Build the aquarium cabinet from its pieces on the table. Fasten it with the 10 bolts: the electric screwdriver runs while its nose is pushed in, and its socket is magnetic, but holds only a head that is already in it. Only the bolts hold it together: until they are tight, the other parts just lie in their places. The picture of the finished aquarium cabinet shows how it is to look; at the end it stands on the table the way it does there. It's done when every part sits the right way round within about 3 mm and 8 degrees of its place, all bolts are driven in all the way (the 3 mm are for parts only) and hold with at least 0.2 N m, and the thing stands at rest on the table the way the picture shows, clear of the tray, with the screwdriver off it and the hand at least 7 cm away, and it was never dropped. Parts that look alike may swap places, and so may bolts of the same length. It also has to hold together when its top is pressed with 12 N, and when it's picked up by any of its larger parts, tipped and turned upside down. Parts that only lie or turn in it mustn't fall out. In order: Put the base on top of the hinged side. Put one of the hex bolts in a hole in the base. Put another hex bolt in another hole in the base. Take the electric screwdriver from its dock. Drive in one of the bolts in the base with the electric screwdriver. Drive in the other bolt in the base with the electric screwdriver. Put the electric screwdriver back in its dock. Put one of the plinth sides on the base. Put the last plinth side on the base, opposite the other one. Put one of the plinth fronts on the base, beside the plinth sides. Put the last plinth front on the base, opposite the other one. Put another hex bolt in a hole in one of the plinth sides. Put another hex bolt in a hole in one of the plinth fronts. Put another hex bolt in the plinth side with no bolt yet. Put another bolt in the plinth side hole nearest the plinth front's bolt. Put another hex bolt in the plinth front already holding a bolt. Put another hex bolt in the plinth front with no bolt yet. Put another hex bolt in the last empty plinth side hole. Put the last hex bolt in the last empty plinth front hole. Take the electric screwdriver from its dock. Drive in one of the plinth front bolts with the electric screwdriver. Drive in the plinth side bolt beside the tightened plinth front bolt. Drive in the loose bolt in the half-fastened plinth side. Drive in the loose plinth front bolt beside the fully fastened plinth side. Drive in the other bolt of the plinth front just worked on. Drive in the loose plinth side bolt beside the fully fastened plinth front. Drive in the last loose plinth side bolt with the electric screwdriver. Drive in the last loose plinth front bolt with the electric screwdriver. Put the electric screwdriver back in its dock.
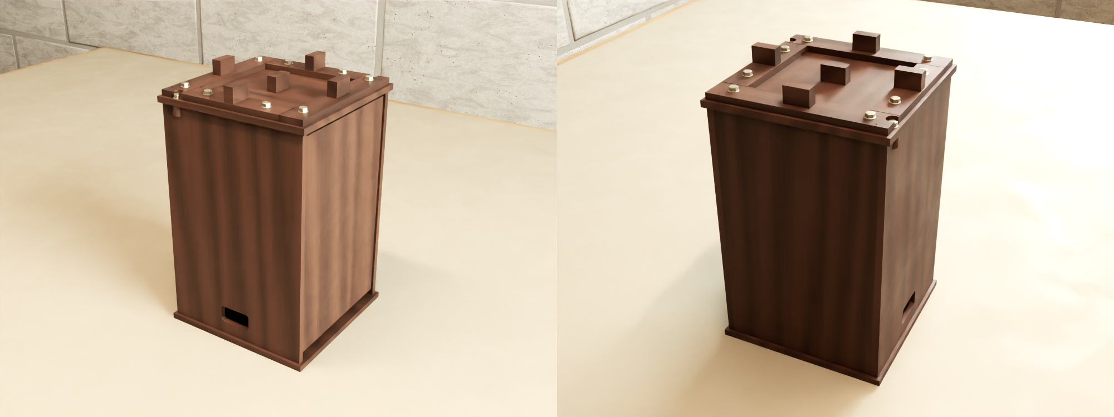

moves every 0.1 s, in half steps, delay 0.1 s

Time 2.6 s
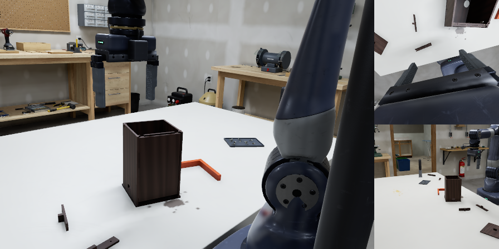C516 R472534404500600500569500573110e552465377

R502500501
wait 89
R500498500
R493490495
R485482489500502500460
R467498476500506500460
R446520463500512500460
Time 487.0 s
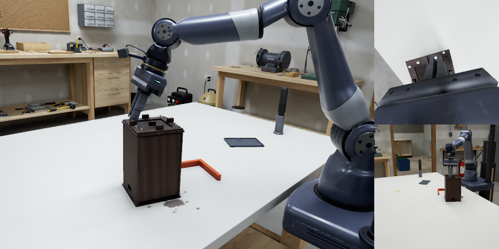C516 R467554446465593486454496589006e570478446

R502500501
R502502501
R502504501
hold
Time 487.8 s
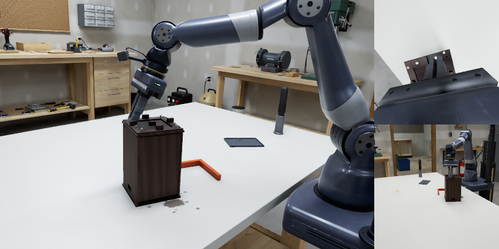C516 R468556446465593486454496589006e569478446

hold
R502498501
hold
R502498501500500500514
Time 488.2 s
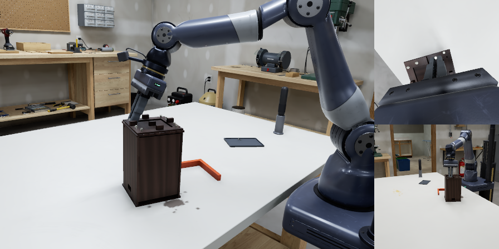C516 R467556446465593486454496589006e569479446

R502498501500500500506
hold
hold
hold
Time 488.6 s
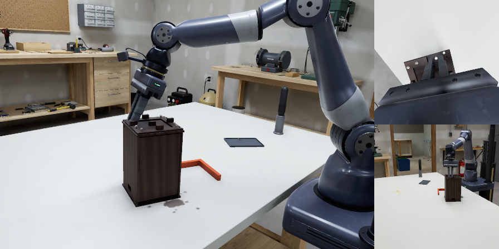C516 R467556446465593486454496589012e569479446

hold
R504496502
R504490502
R502484501
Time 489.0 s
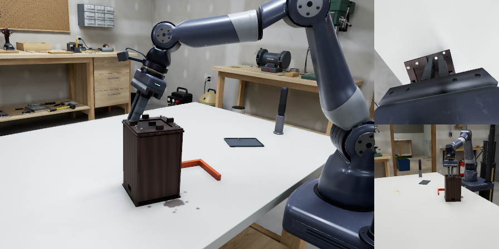C516 R467556446465593486454496589012e569479446

R502476501
R502476501
hold
hold
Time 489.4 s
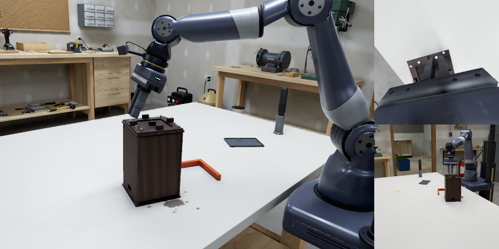C516 R467552446465593486454496589012e570478446

R504498500
hold
hold
hold
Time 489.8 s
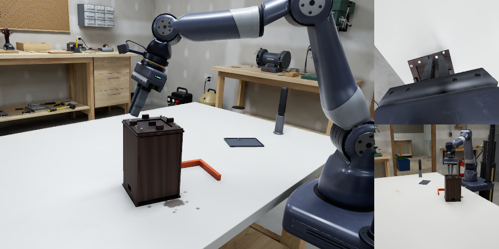C516 R468551446465593486454496589012e570478446

hold
hold
hold
hold
hold
hold
hold
R502498501
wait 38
R507488505
R510474511500500500525
R526468529500498500500
R547476552501494498500
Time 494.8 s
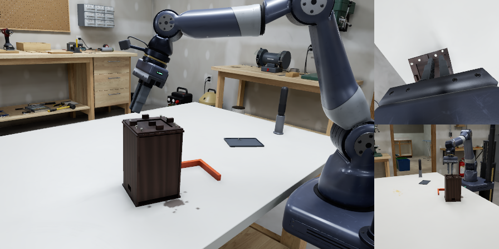C516 R469548448465593486454496589019e571477446

R562484567502492496500
R565490575502490495500
R568494583502488495500
R567496586502488495500
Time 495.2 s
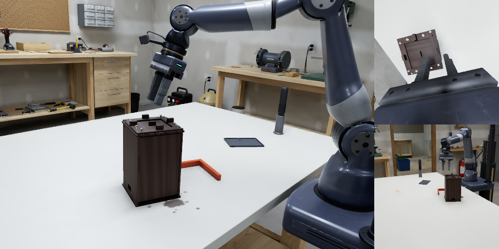C516 R482545463469594485448496585037e579474450

R564498583502488495500
R563502580505488493500
R564506583505486493500
R564510583506486492500
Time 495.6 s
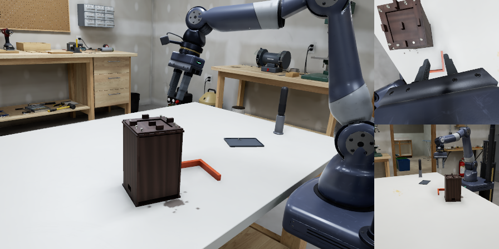C516 R495545481474595485440496580037e585472455

R566518584506486492500
R565524579505486493500
R565532579505484493500
R561538575505484493500
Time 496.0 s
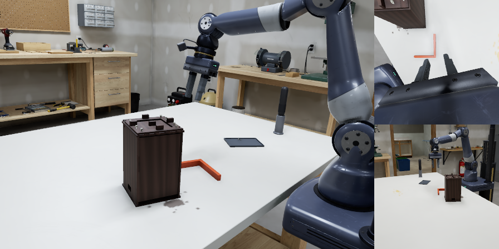C516 R509550498480597485431497573037e588472460

R558544572506486492500
R558548572508486492500
R558548572507484494500
R559548570507484494500
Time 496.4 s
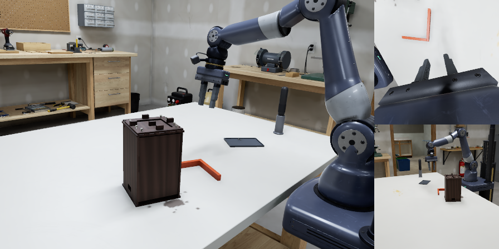C516 R522560514487598488423498564037e588474467

R561550571507486494500
R562548573507486494500
R560546572507486494500
R559548570507486494500
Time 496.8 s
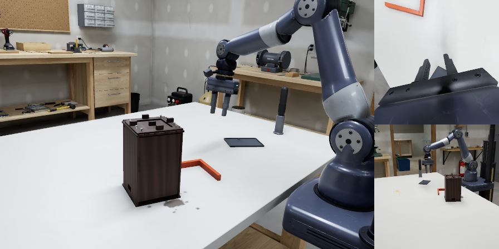C516 R535571530492599490416499555037e588477475

R557550569507486494500
R556548571509486495500
R558550572506488496500
R560552572506488496500
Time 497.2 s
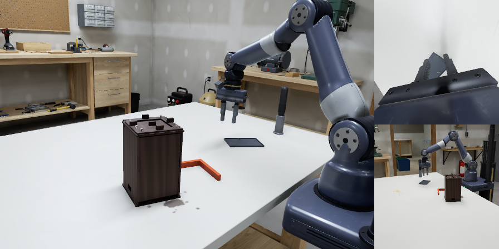C516 R547582545497600495411499546037e588481485

R560554572506488496500
R556552566506490496500
R547548556505492498500
R541544546504494500500
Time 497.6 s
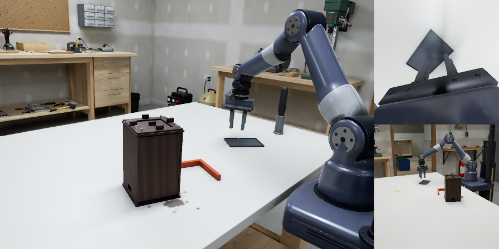C516 R559593560499600498408500538037e590489496

R526536529504496500500
R517530512
R508520501
hold
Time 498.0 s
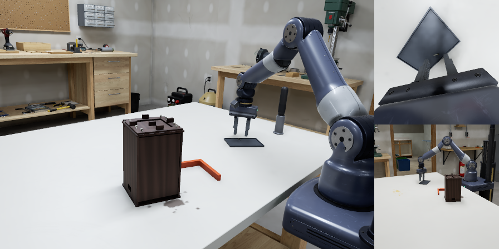C516 R564601566500600499407500536037e591494502

hold
hold
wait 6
R501500498500498500486
R500502496500500500500
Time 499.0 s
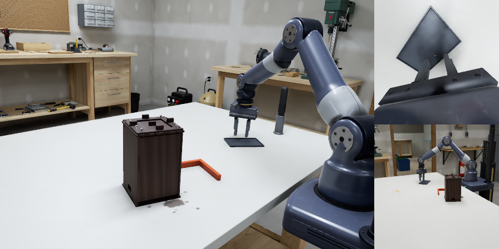C516 R564602566500600500407500536037e591494502

R497504492
R495506491
R495506491
R497506492
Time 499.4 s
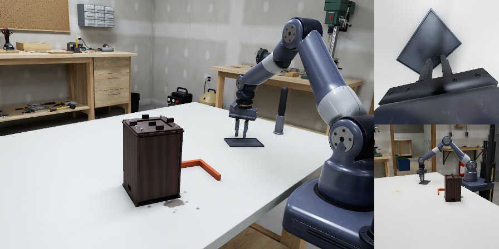C516 R563603565500600500407500536023e590494502

R499508493501502498500
R498510495
R497510497500500500500
R499506497
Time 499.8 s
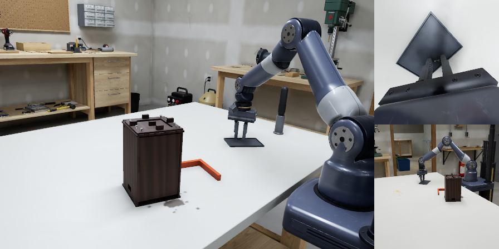C516 R563605563501600500407501537023e589494502

R501504498
R501504498
R501504498500500500477
R501498498
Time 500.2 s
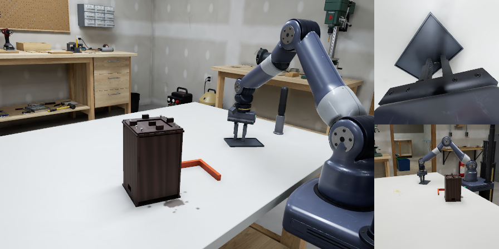C516 R562606563500600500407500536023e589495503

hold
hold
hold
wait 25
R502490501
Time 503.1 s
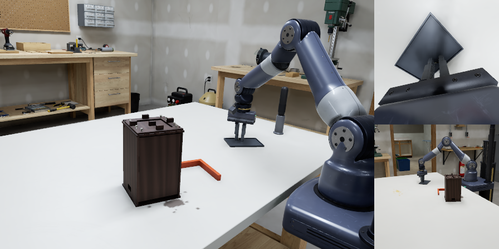C516 R562606563501600500407501536014e589495503

R502476501
R503474499500488500500
R504482495500470500500
R508490492500458500500
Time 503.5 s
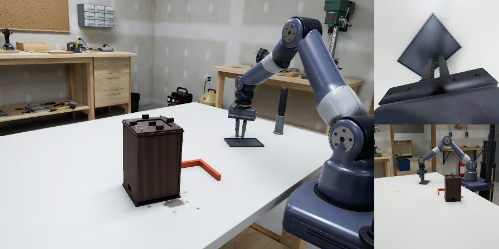C516 R563602563501600500405501530014e590493501

R508494492500452500500
R507498494501452503500
R507500494499458502500
R510504493500472500500
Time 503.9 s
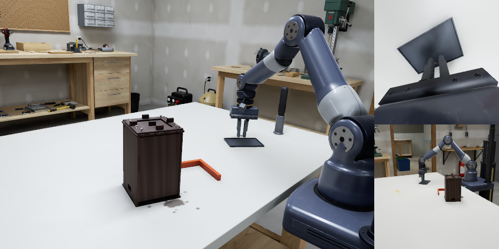C516 R564601562500600500400500496014e591492500

R510510493500484500500
R507508494
R503504497500498500500
hold
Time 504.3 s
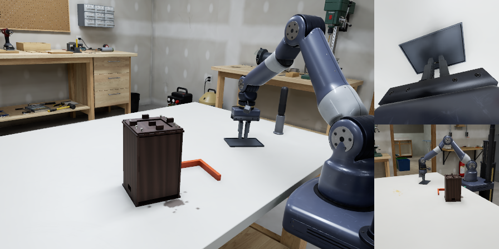C516 R565603561500600500401500485014e591492500

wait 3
R501500498
R501506498
R501510498
R501510498
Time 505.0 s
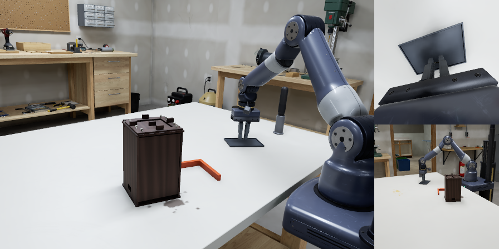C516 R565604561500600500401500485014e591492500

R503508499
R503506499
R501504498
R501502498
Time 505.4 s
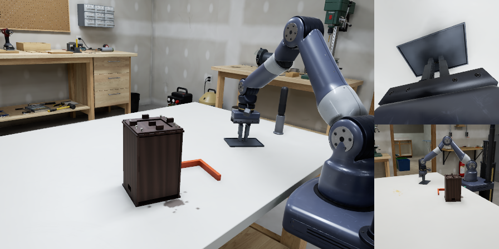C516 R566606561500600500401500485014e591493501

R501502498502500501515
R501502498500500500509
R501498498
hold
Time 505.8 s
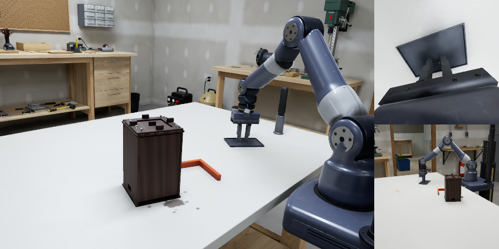C516 R565606561500600500401500485023e591493501

hold
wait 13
R500490500
R503474499
R503464499506510501500
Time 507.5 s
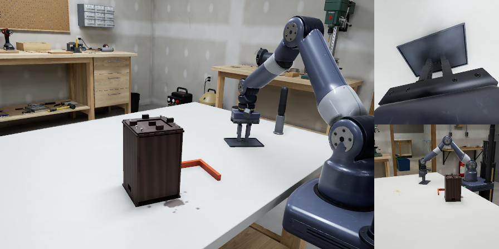C516 R565605561500600500401500485023e591493501

R500462500514524502504
R498464499523536502500
R498470499529544498500
R498474499530548496497
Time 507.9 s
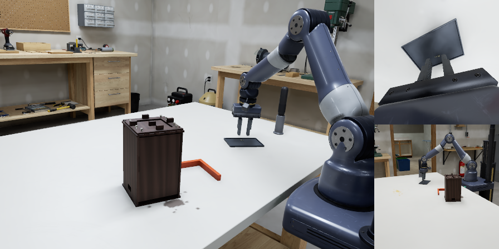C516 R565598561500600510400500501027e592487495

R498476499529548493500
R498478499528546491500
R497480501528546491500
R496482500528548486500
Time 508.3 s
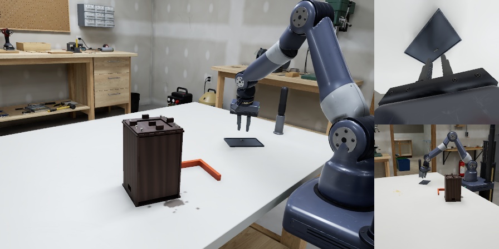C516 R565593561512595530406501535024e590482487

R493482501527550484500
R490492502524550480500
R488502501525552478500
R490512502522550475500
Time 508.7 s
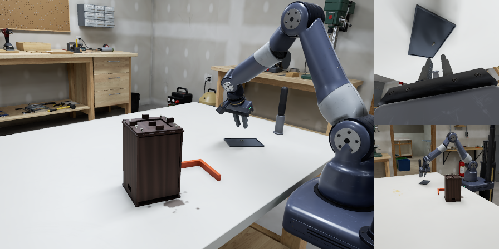C516 R563589562536585539425501567024e582486487

R497516503520550474500
R500522500517550472500
R503522499514550473500
R505522498510546474500
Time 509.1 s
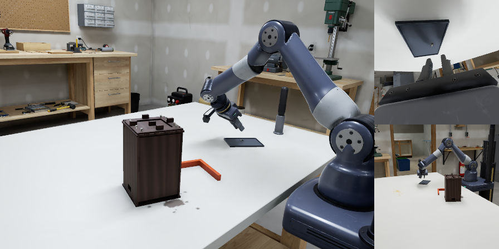C516 R562593562564570532455500589024e569499494

R507520499506538476500
R507522499505526483500
R508524501502516490500
R508516501
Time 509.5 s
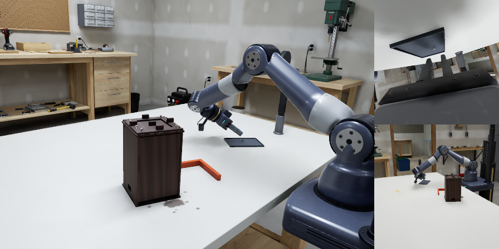C516 R562598562582556515483500598024e561516502

hold
hold
hold
hold
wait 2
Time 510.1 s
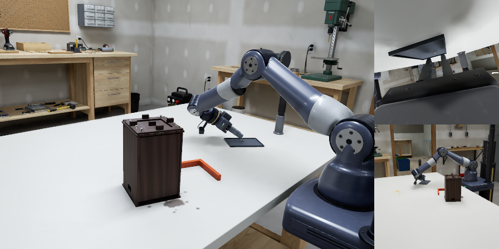C516 R563600562583554512485500599024e561519503

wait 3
R503500499500500500489
R504504500500498500500
R506508501500496500500
R509508500502494501500
R509508500
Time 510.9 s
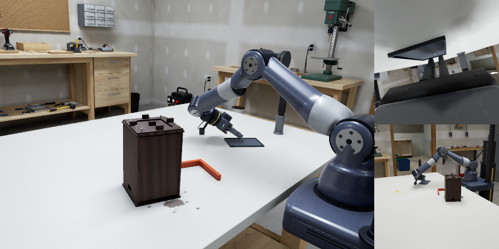C516 R564601562583554513484500599013e561519503

R506508501500498500500
R506510501500498500500
R504508500
R504504500
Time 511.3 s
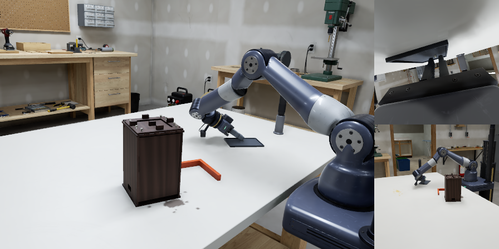C516 R565603563582554516481500598013e561519503

R504504500
hold
R503498499
hold
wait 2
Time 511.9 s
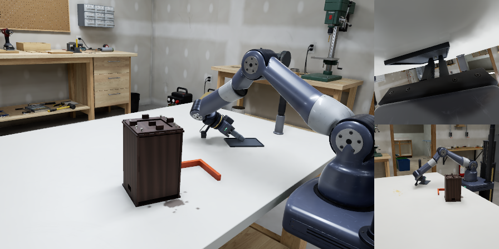C516 R566604563582554516481500598013e561519504

R500500500
R500500500500500500487
hold
hold
hold
